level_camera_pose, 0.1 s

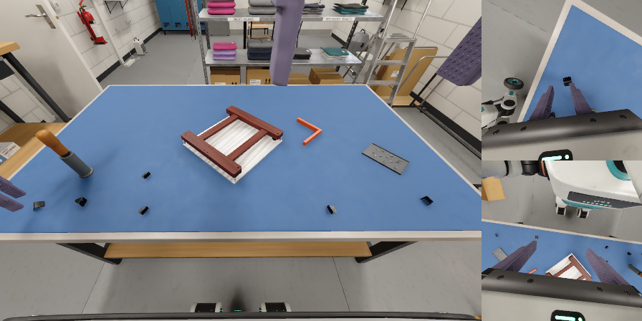R 99 49 139, 0 100 0, -100 0 -1, 128. L -654 453 246, 1 100 -1, -57 2 82, 41. Base. Camera 526, 0 75 66, 100 0 0
R525512285500600500400500499128 L336613311501600499443502582041 B500500500

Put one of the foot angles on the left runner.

L333618313500600500439500579041
